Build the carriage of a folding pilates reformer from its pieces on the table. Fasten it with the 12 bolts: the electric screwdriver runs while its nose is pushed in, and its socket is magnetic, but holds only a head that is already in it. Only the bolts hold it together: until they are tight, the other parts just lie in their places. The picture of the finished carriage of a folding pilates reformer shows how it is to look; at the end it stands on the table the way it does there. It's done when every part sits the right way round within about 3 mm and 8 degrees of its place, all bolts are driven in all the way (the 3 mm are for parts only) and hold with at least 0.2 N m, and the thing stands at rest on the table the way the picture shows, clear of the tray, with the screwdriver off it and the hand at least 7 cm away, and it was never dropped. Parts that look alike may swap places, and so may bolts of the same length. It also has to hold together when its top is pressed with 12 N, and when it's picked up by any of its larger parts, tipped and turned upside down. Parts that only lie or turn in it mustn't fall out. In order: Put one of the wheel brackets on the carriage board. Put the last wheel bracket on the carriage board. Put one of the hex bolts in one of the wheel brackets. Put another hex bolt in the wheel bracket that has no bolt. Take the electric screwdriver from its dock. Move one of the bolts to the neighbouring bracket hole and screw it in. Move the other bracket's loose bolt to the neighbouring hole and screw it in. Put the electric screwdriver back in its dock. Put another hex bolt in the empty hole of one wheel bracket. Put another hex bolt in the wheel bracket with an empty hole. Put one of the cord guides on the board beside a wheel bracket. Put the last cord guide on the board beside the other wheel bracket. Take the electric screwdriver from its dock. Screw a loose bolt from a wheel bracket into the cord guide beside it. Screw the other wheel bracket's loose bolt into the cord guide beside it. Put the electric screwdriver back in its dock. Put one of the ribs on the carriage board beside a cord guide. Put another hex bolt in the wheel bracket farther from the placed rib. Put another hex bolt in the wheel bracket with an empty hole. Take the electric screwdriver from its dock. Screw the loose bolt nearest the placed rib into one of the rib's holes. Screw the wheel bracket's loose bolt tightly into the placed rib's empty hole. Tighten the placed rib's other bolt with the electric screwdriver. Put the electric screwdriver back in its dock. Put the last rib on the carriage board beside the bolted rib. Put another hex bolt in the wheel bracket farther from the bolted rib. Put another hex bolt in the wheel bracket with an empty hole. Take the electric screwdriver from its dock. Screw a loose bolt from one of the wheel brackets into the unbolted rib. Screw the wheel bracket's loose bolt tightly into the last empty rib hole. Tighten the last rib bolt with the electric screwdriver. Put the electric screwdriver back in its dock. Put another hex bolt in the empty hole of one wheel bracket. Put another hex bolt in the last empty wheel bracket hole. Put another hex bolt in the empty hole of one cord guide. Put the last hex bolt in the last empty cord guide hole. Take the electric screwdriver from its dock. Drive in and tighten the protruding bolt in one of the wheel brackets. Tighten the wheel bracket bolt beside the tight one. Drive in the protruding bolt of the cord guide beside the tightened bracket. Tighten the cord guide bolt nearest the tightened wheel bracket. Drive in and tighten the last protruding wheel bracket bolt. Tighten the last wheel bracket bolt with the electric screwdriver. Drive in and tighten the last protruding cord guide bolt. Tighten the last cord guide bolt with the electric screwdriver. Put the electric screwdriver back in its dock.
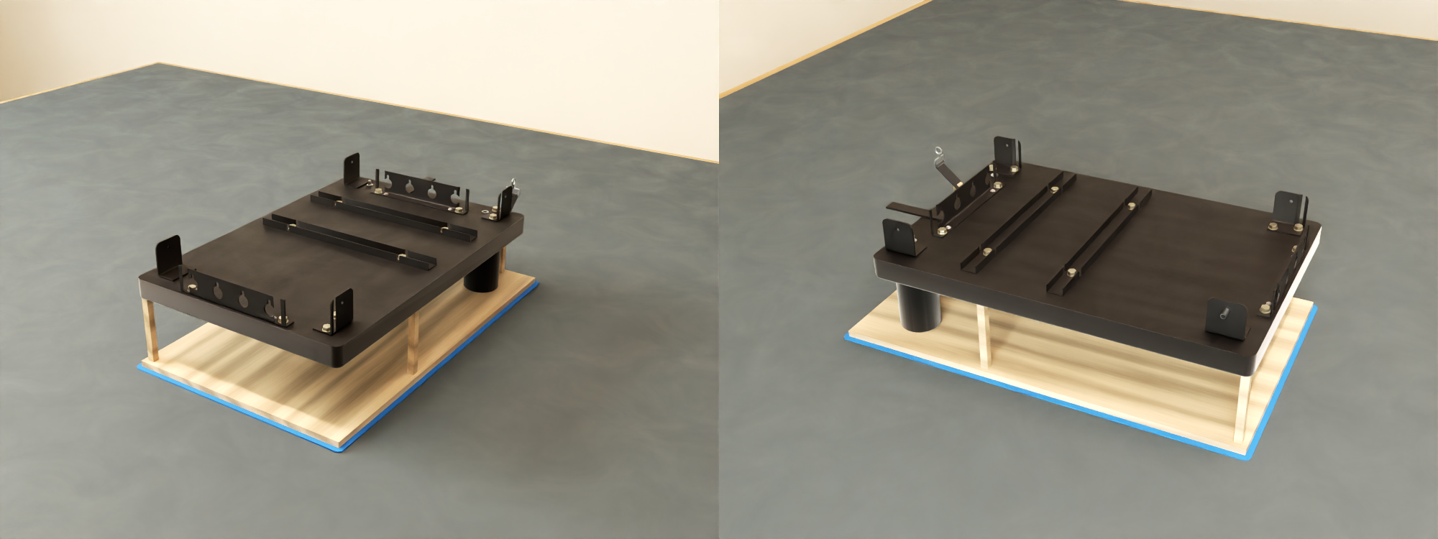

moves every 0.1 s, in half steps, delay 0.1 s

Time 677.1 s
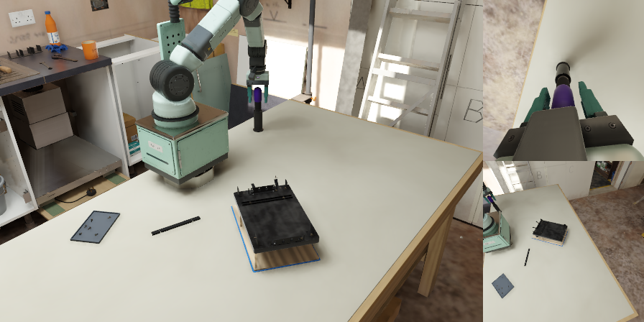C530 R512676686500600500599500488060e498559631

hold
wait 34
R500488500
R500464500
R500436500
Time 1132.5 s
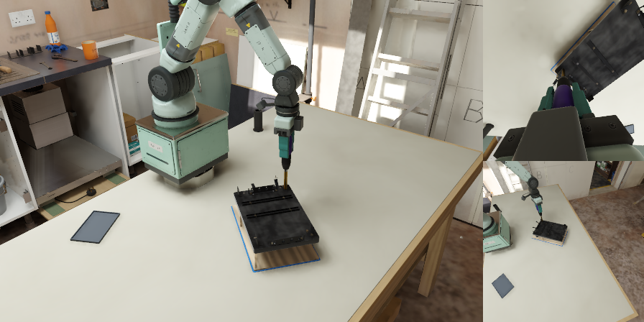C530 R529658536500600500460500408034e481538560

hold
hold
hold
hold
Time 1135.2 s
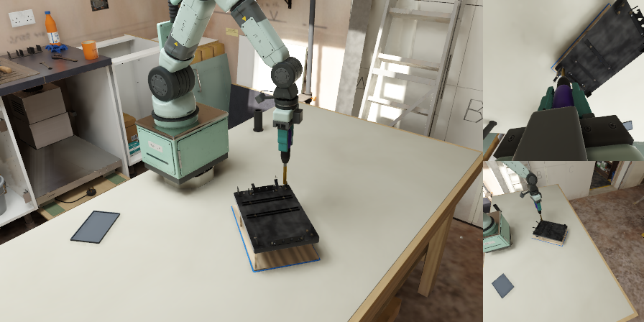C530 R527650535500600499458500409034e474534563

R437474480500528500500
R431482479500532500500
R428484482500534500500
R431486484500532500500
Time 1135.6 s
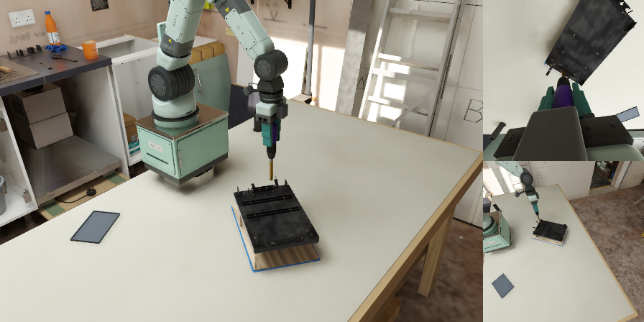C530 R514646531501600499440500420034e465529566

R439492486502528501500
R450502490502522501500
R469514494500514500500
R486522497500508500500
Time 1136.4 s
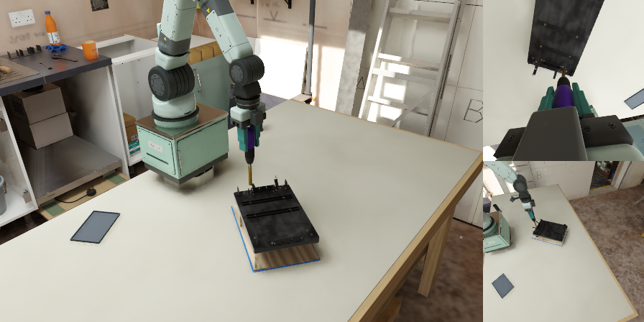C530 R501648528501600500425500434034e462528566

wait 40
R502500501499500502500
R507508499500500504500
R513518498501500510500
R514528499502500513500
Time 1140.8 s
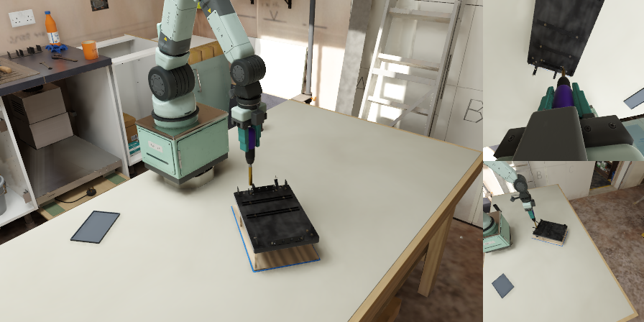C530 R502649528498600500425499434034e465530564

R516530500502500513500
R509526500501500507500
R502518504
hold
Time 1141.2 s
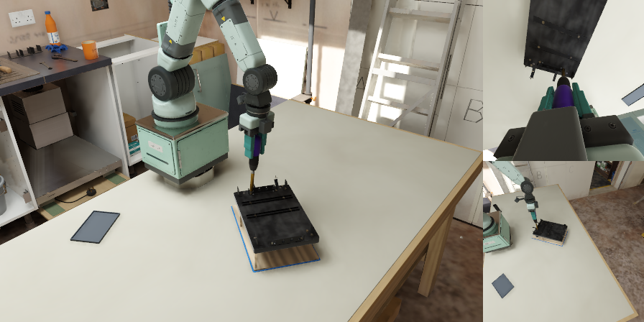C530 R504656529491600501425494434034e471533561

hold
R500498500
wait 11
R498498499
hold
hold
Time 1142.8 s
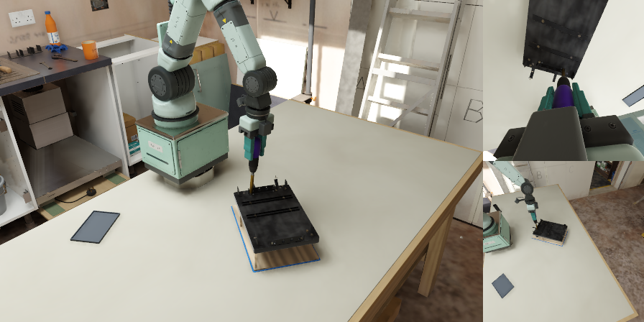C530 R504656529491600501425494434034e471533561

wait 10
R500500500
R500502500
hold
R500500500
R500500500
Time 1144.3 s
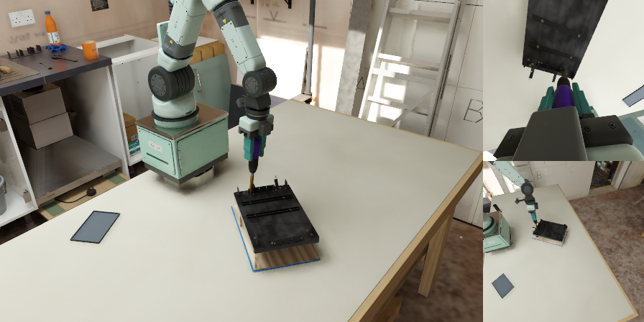C530 R504656529491600501425494434034e472533561

R500502500
hold
hold
hold
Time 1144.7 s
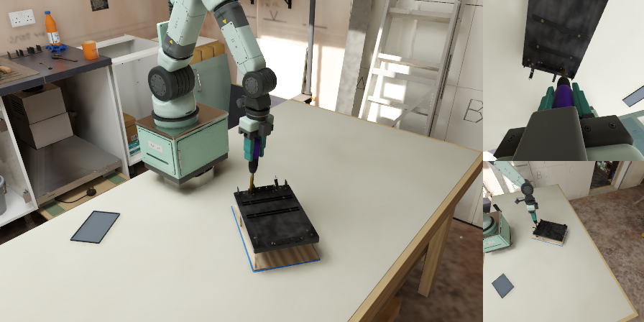C530 R504657529491600501425494434034e472533561

hold
hold
hold
hold
hold
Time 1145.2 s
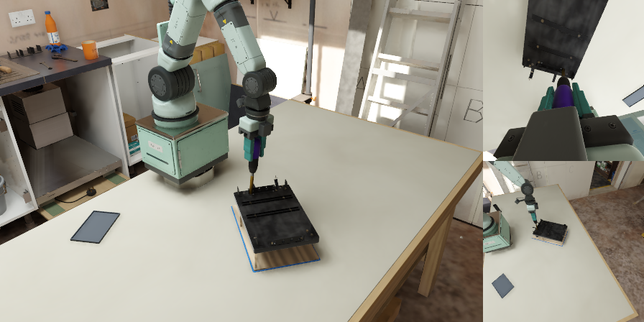C530 R504657529491600501425494434034e472533561

R500500500500498500500
R500500500503486499500
R500500500503470499500
R500500500503462499500
R500500500503460499500
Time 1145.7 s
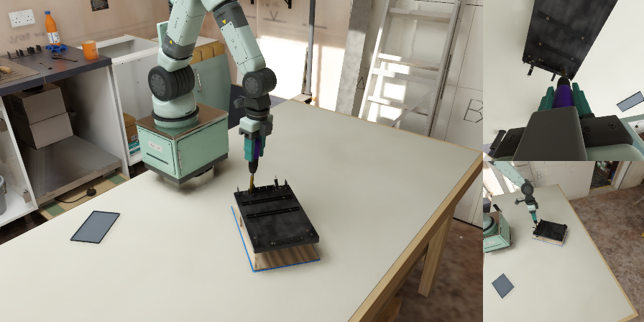C530 R504657529491600500438495422034e471533560

R500500500504460500500
R500498500504460500500
R500498500503460499500
R500498500503460499500
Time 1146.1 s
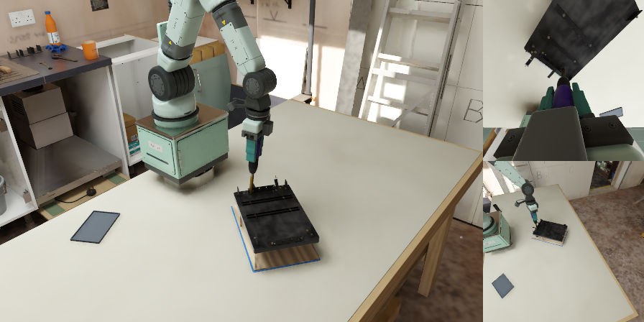C530 R504657529492600501464498407034e470533558

R500498500504460500500
R502498501504460500500
R500498500503460499500
R500498500503462499500
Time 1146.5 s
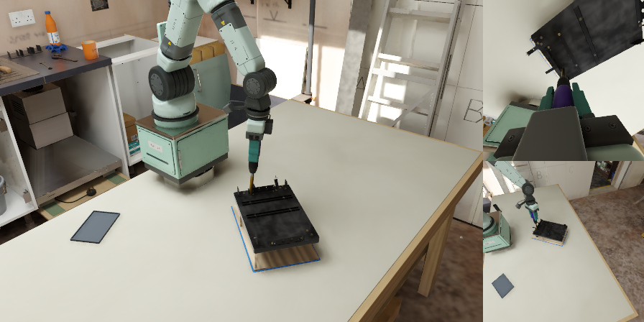C530 R504657529491600501492500400034e469534557

R500500500503474499500
hold
R500500500500498500500
hold
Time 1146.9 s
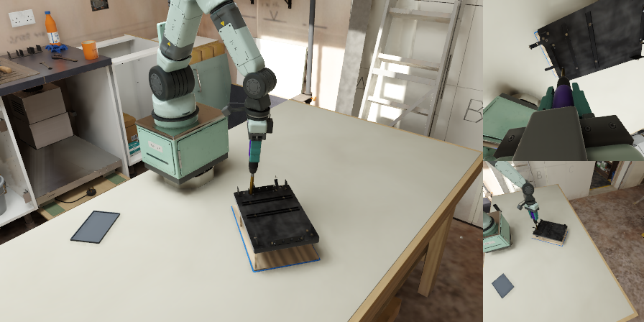C530 R504657529491600501504501400034e468534556

hold
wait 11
R497498501499500497500
R491498500499500493500
R486498501499500490500
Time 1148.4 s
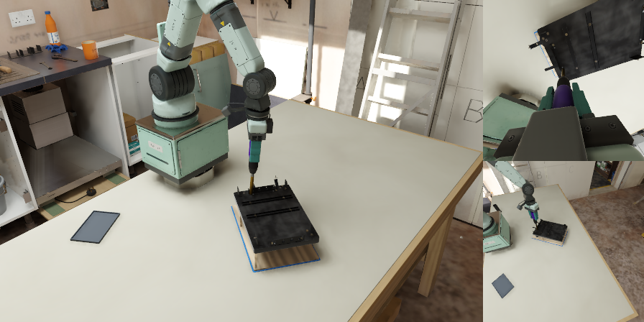C530 R504657529493600501504501400034e467533556

R486498501500500488500
R487498502499500490500
hold
R499500502
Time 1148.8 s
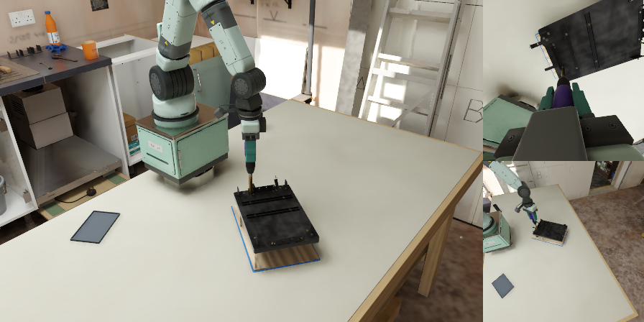C530 R501657529501600500504500400034e463532557

R500500500
hold
hold
hold
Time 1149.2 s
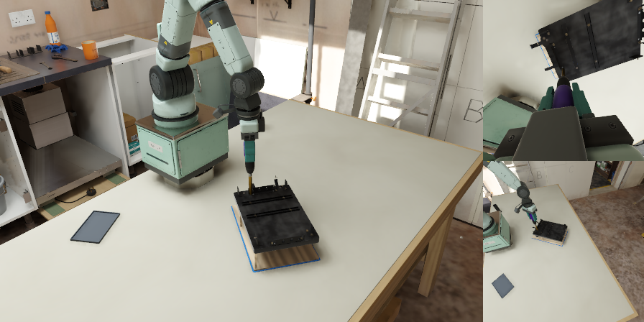C530 R501657529501600500504500400034e463532557

hold
hold
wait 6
R500502500
R500506500
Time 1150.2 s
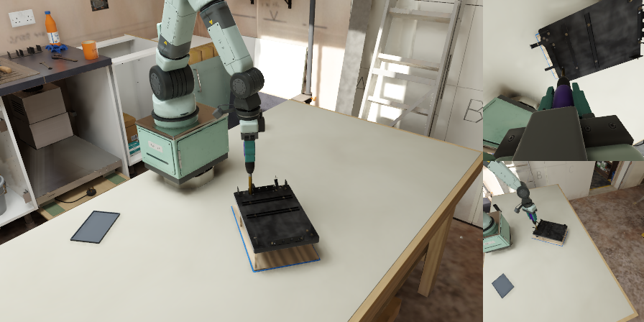C530 R501657529501600500504500400034e463532557

R500508500
R500508500
R500508500
hold
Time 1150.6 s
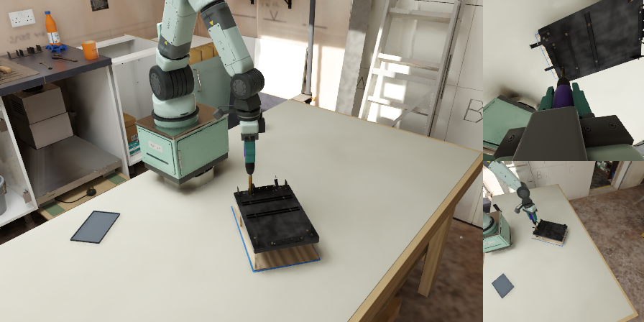C530 R501658529500600500504500400034e463532557

hold
hold
hold
hold
